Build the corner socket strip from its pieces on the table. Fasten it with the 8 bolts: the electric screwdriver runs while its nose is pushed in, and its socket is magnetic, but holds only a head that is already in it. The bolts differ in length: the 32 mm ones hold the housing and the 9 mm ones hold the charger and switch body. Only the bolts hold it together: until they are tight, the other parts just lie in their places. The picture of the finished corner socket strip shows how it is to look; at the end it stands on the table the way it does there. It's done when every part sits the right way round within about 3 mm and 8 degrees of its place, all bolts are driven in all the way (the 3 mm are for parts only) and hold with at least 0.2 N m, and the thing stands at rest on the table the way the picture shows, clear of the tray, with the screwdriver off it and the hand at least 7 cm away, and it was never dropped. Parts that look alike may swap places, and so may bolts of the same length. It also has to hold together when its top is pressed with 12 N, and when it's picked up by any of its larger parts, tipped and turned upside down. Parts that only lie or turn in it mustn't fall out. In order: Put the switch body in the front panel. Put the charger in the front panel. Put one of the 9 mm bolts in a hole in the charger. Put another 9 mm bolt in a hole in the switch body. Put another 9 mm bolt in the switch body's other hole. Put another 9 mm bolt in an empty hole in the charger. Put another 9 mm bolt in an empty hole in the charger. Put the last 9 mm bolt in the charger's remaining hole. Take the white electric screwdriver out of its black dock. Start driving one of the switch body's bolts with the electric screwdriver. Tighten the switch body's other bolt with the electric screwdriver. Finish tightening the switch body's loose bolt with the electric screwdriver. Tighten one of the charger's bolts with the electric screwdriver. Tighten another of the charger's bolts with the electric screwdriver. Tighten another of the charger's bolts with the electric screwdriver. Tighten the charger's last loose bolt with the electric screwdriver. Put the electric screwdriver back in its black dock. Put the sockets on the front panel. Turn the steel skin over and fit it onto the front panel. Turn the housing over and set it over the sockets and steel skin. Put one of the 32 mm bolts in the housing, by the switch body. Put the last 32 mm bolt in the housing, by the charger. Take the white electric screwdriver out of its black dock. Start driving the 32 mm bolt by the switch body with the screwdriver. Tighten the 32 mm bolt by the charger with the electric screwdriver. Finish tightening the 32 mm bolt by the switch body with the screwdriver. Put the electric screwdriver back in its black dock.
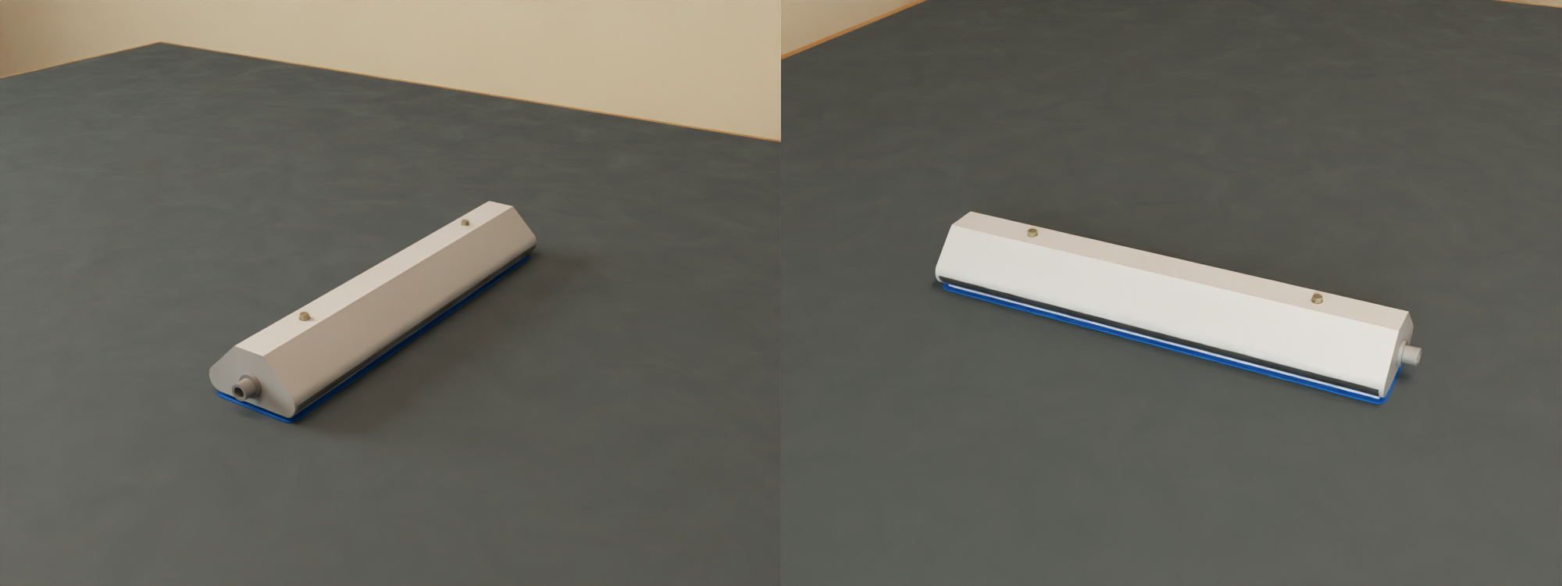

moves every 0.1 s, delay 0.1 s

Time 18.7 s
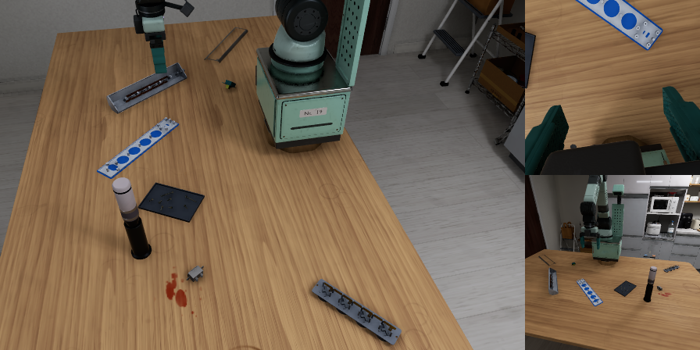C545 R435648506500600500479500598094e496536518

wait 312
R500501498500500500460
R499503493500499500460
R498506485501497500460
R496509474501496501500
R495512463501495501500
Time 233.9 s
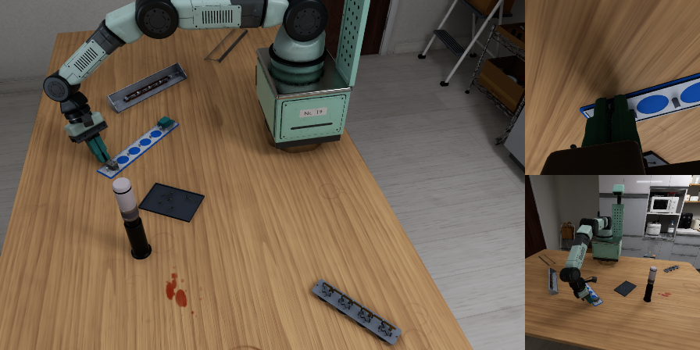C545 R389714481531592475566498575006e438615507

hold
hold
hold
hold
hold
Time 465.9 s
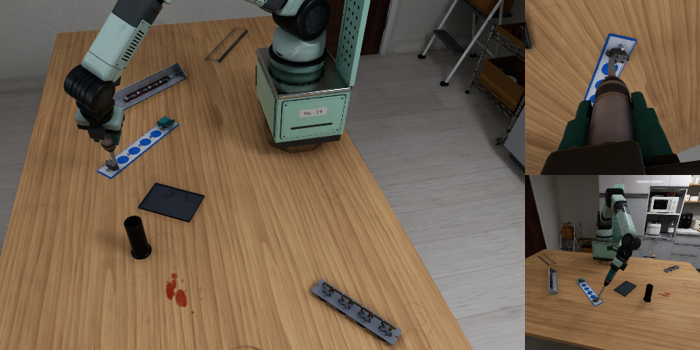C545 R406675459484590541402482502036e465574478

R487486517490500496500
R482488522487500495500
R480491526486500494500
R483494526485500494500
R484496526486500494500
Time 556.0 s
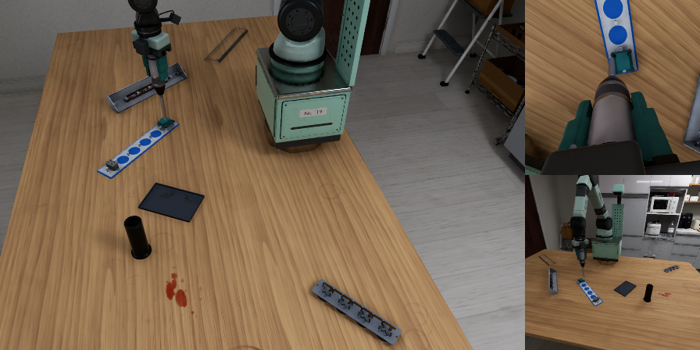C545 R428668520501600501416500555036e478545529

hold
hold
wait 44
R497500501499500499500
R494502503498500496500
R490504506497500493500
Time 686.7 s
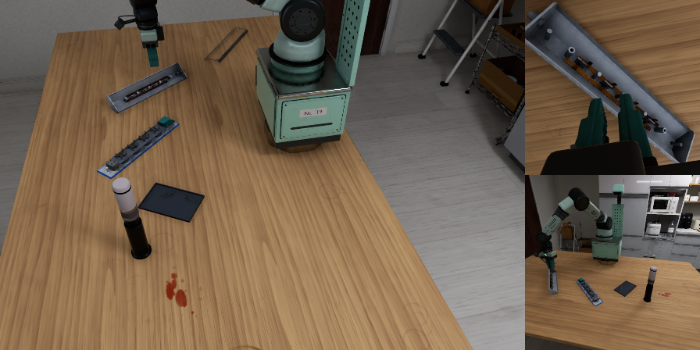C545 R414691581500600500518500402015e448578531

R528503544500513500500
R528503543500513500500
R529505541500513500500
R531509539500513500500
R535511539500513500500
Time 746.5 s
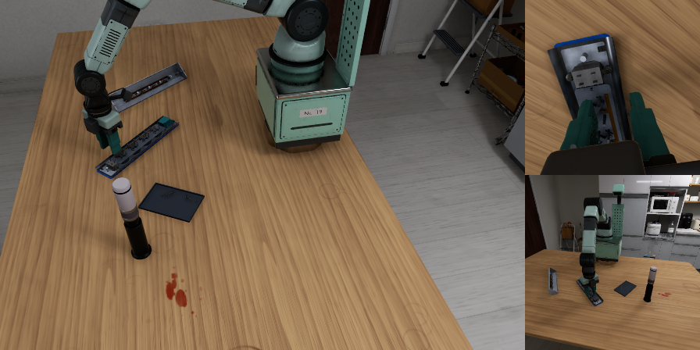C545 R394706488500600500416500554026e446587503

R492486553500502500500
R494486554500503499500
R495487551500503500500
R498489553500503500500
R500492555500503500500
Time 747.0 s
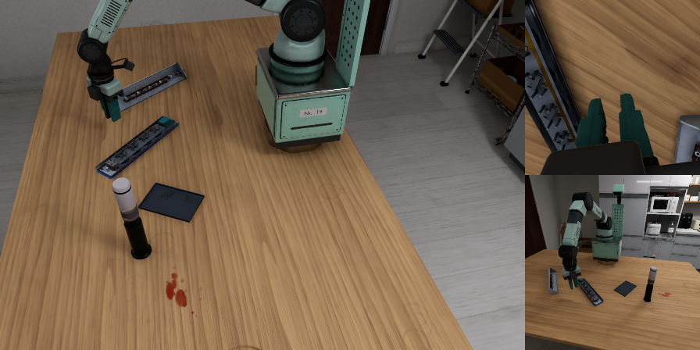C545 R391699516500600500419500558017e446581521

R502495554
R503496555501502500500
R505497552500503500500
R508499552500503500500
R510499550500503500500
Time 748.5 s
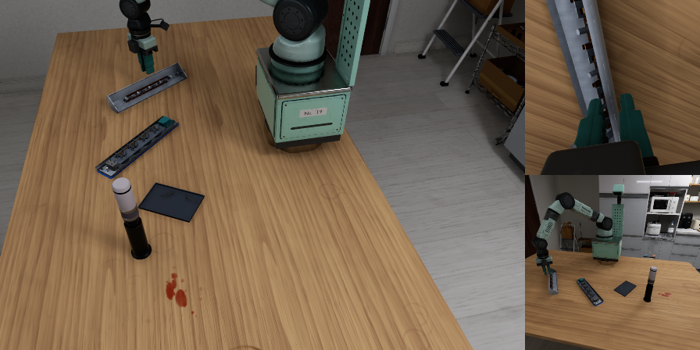C545 R405701582500600500426500568017e455581563

hold
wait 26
R501502500
R503508499
R504514499
R503516499
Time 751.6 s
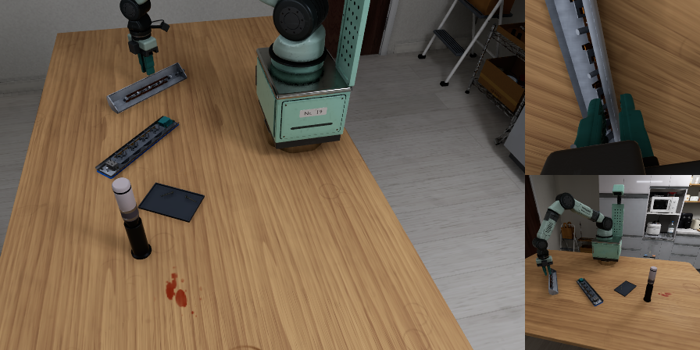C545 R406702582500600500426500568017e455581563

R501514501
R497510503
R495506504
R495503504
R495503505
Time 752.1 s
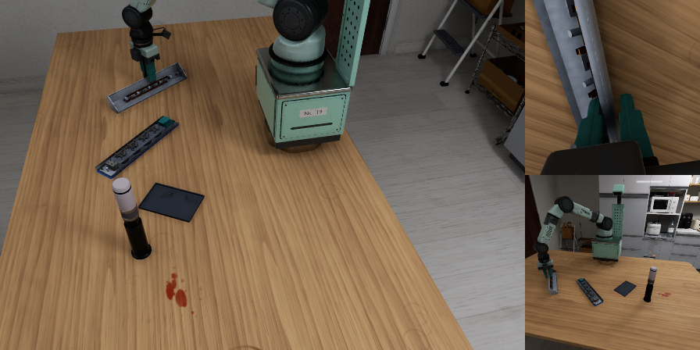C545 R405708582500600500426500568017e453586564

R495504505
R496505504
R496505503
R496506503
R496506503
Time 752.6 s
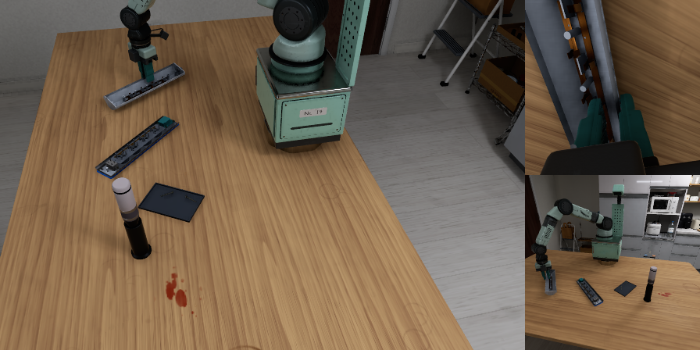C545 R403711585500600500426500568017e452590565

R496505503
hold
hold
hold
hold
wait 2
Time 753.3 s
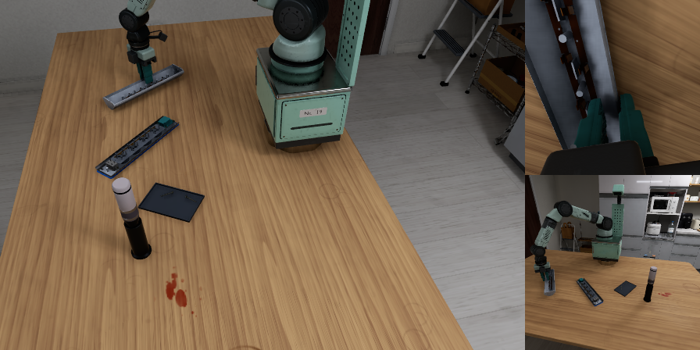C545 R401712586500600500426500568017e451592566

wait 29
R500496501
R500488501
R503482503498501502540
R509482507494501506540
R514485512490500509540
R517489514487499511540
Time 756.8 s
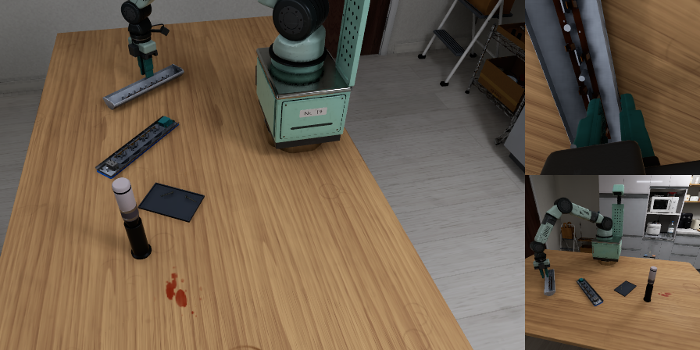C545 R403706587496600496427500568025e456587569

R518492514486500512540
R519494513486500513527
R519494513486500513500
R519495514485500513500
R518497513485500513500
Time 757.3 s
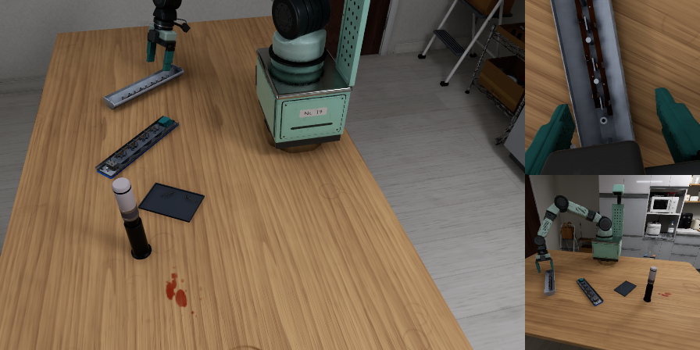C545 R413702594475593473427500568080e479586594

R519498512485500513500e548526534
R519498511486500512500
R516500510488500511500
R512504508491500508500
R507509504495500504500
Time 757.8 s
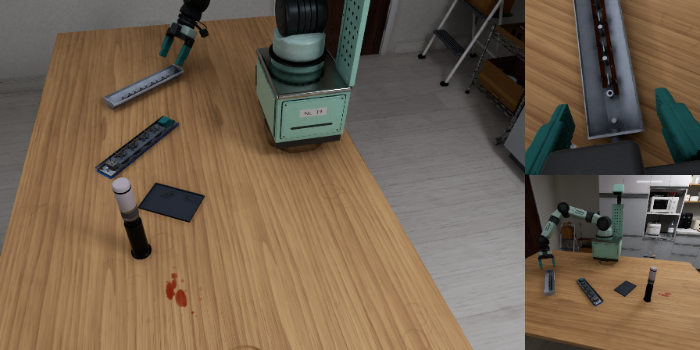C545 R422701601455575452426500568080e504599611

R503511502498500502500
R501506500
hold
R500500501
hold
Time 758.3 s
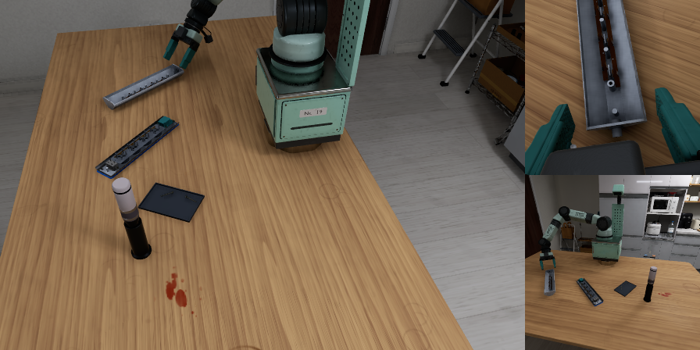C545 R424704602452571448426500568080e508606613

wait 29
R500501499
R498505497
R496510495
R494512494
R494512494
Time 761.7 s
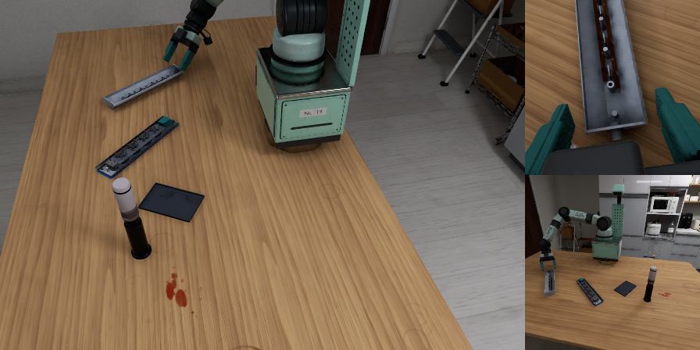C545 R423706601452571448426500568080e507607613

R495510494
R497508496
hold
hold
R500500500500500500474
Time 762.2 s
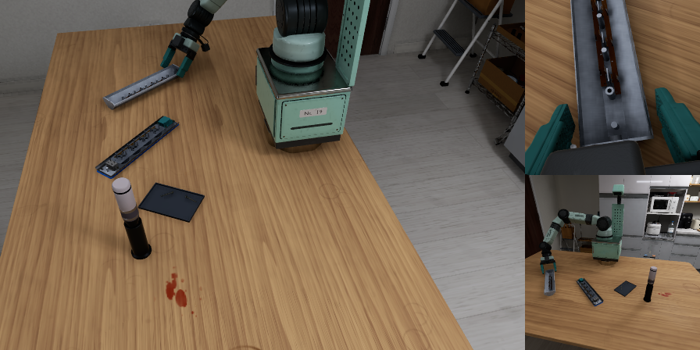C545 R421711598452571448426500568080e505611613

hold
hold
hold
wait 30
R500499500
R500492500
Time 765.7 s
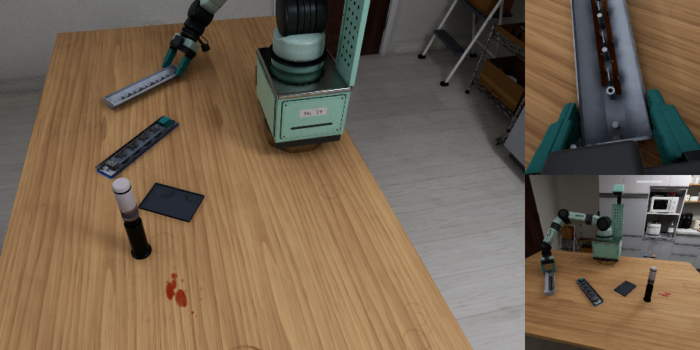C545 R421711598452571448426500568066e505611613

R500483499
R502475496500497497500
R505473493500493492500
R507476490500490489500
R508479490500488487500
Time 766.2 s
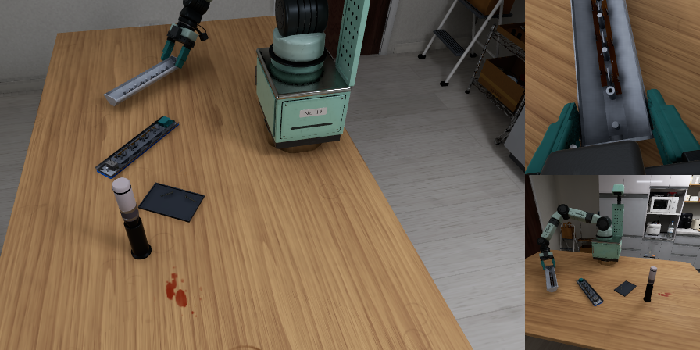C545 R423700596462575446422506563066e502601610

R509482488499487486500
R509483488500487485500
R509483489500488486500
R509482489500488486500
R507481489501488485500
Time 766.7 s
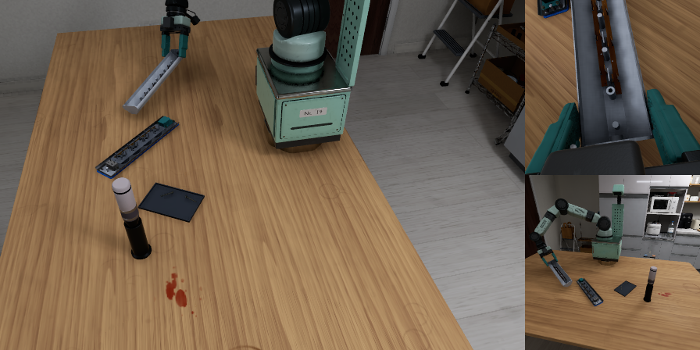C545 R428691590495581441414527544066e489591602

R505481490502488485500
R504480491503489486500
R504478492505489486500
R502477492507490486500
R501478492509490487500
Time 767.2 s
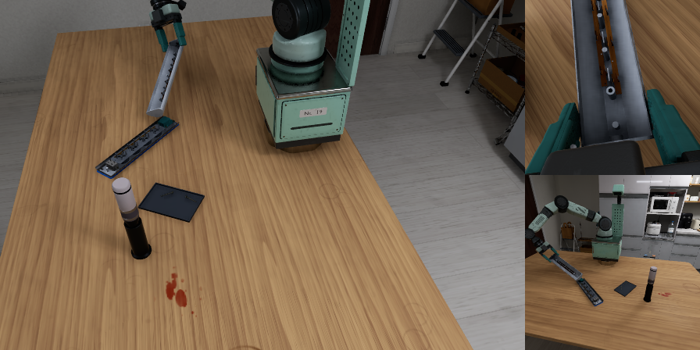C545 R430680585530581449417548528066e476586591

R499478492511491488500
R497478491512492488500
R496476492513493489500
R495477493515494491500
R493478493516494492500
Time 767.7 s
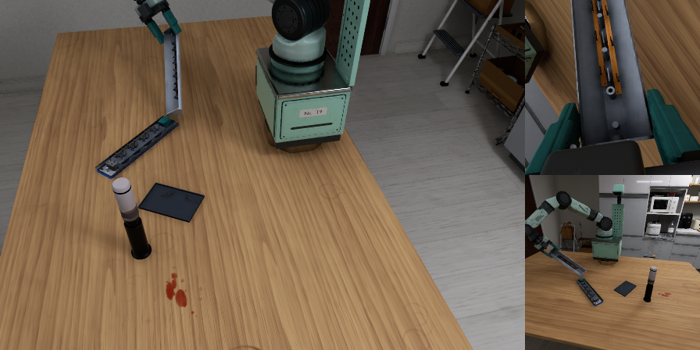C545 R429668581553580474425559528066e466580577

R490479491516494493500
R488480491517494495500
R486481491517494497500
R484480490517493499500
R481481488517493501500
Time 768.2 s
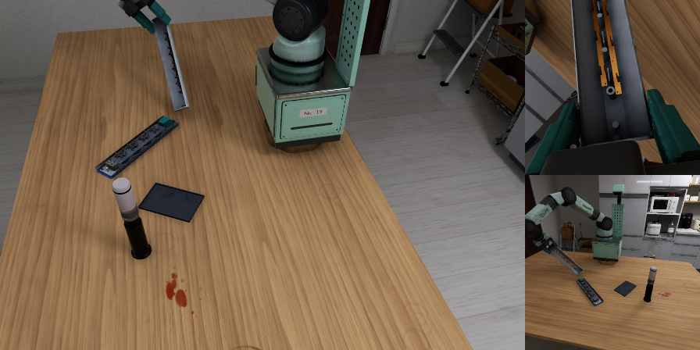C545 R423657577562578506426555539066e459574562

R479484486516493504500
R476486483515493507500
R476489481514492509500
R475489479513492510500
R474490478513492511500
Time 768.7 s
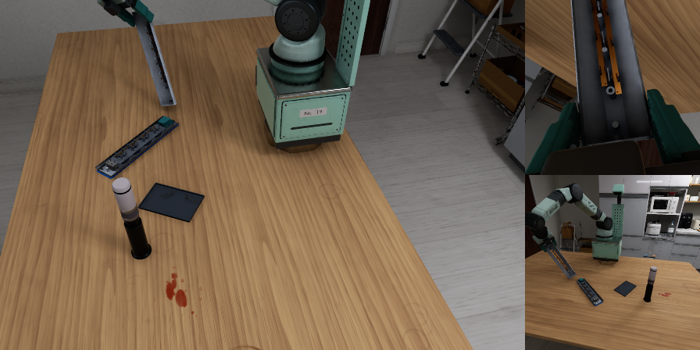C545 R411649568550579537416534541066e456569546

R475491479513492511500
R476491480513492511500
R476490480512492511500
R479494482511493510500
R483500485509495508500e497503485
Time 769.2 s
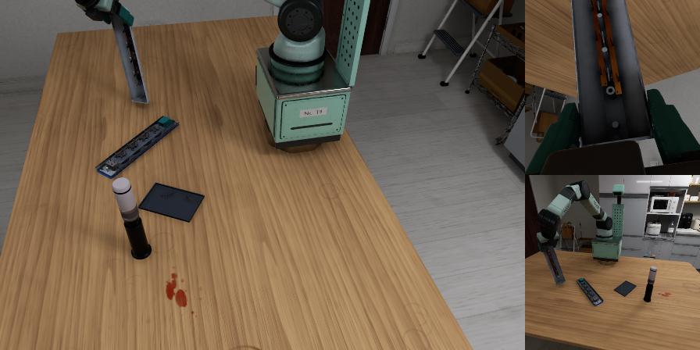C545 R397644557527575561406507533066e455566531

R490509491505497505500
R496514497
R500511500
hold
hold
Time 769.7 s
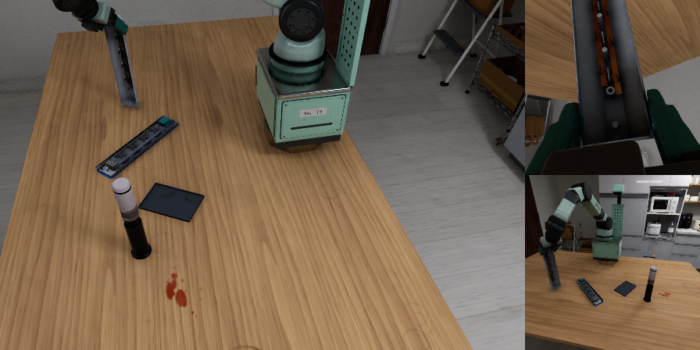C545 R394648554520572566405499530066e453568527

R500500500501500500500
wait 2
R500499500
R500500500
R500501501
R500503501
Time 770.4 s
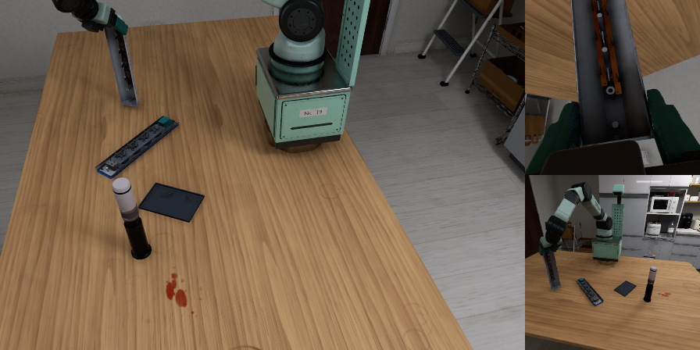C545 R394648554520572567405499530066e453568527

R500503500
R500503500
R501502500
R501502500
R500502500
